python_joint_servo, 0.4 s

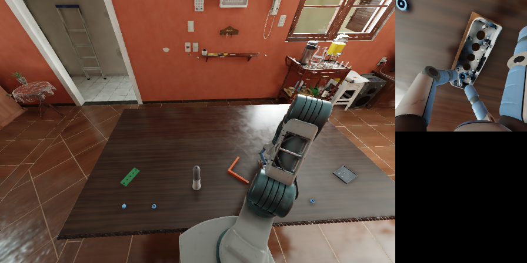R joints 44 -2 35 111 0 34 -93, 452 -368 57, 1 -1 -100, 64 77 0, 26, tips 0 -22 159, 124 0 139, 0 24 159, -124 0 138. Torso joints 591. Base. Head -11 44. Camera 21 148 807, 70 -13 -70, -19 -98 0
arm.servo_j([0.772, -0.027, 0.612, 1.941, -0.004, 0.586, -1.621])
arm.gripper.move(0.026)
arm.move_thumb(0.000, -0.022, 0.159)
arm.move_index(0.124, 0.000, 0.139)
arm.move_middle(0.000, 0.024, 0.159)
arm.move_ring(-0.124, 0.000, 0.138)
torso.move(0.591)
base.move(0.000, 0.000, 0.000)
head.move(-0.187, 0.771)

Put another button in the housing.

arm.servo_j([0.881, 0.019, 0.556, 1.922, 0.003, 0.665, -1.716])
arm.gripper.move(0.018)
arm.move_thumb(0.000, -0.019, 0.158)
arm.move_index(0.124, 0.000, 0.138)
arm.move_middle(0.000, 0.018, 0.158)
